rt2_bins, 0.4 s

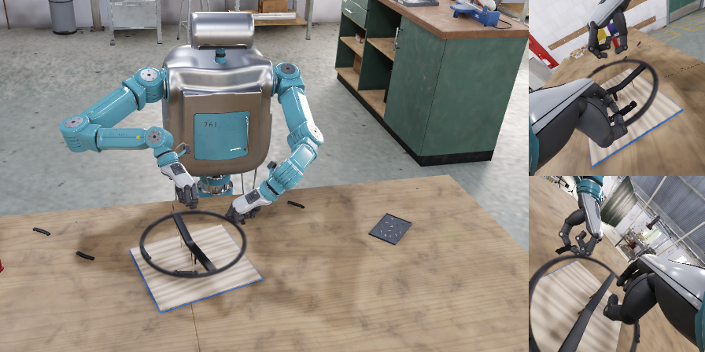R 550 -171 173, 25 9 -97, 91 33 26, 11, tips 18 29 106, 17 65 107, 7 44 74. L 571 -18 124, -29 -7 -95, -21 98 0, 0, tips 18 -36 106, 19 -58 107, 7 -45 63. Base. Camera 1862 -316 1093, -82 23 -52, 24 97 5

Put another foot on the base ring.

0 128 128 128 128 128 128 226 128 128 128 128 128 128 128 128 128 128 128 122 129 127 126 255 128 128 128 128 128 128 128 128 128 128 128 128
